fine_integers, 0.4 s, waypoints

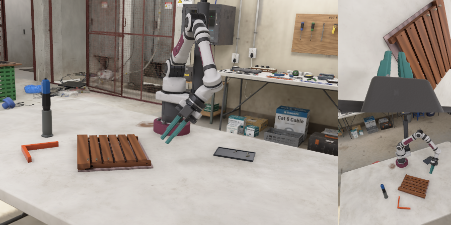R 374 221 102, 38 -46 -80, 15 -83 54, 11. Camera 1323 849 468, -81 -53 -24, -56 83 5
37428,22109,10171,25439,3390,4521,1088

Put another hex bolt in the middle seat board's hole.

32128,25580,10079,23475,8794,3376,1088
